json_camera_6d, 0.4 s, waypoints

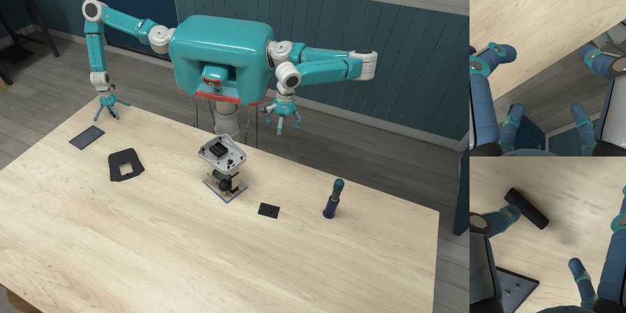R -636 -226 1630, 1 67 74, 65 55 -52, 75, tips 0 -44 124, 92 0 112, 0 44 123, -96 0 108. L 177 -118 1163, 2 67 74, -96 -20 21, 83, tips 0 48 123, 49 0 123, 0 -48 123, -49 0 123. Base. Camera 1079, -1 -67 -74
{"right": {"position": [-0.636, -0.226, 1.630], "rotation": [0.759, -0.487, 0.432, 0.651, 0.555, -0.519], "gripper": 0.075, "thumb": [0.000, -0.044, 0.124], "index": [0.092, 0.000, 0.112], "middle": [0.000, 0.044, 0.123], "ring": [-0.096, 0.000, 0.108]}, "left": {"position": [0.177, -0.118, 1.163], "rotation": [-0.289, 0.713, -0.639, -0.957, -0.202, 0.207], "gripper": 0.083, "thumb": [0.000, 0.048, 0.123], "index": [0.049, 0.000, 0.123], "middle": [0.000, -0.048, 0.123], "ring": [-0.049, 0.000, 0.123]}, "base": [0.000, 0.000, 0.000]}

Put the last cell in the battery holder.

{"right": {"position": [-0.653, -0.245, 1.647], "rotation": [0.760, -0.487, 0.431, 0.650, 0.555, -0.519], "gripper": 0.076, "thumb": [0.000, -0.045, 0.123], "index": [0.096, 0.000, 0.108], "middle": [0.000, 0.045, 0.123], "ring": [-0.096, 0.000, 0.109]}, "left": {"position": [0.177, -0.118, 1.163], "rotation": [-0.289, 0.713, -0.639, -0.957, -0.202, 0.207], "gripper": 0.084, "thumb": [0.000, 0.049, 0.123], "index": [0.048, 0.000, 0.123], "middle": [0.000, -0.049, 0.123], "ring": [-0.049, 0.000, 0.123]}, "base": [0.000, 0.000, 0.000]}
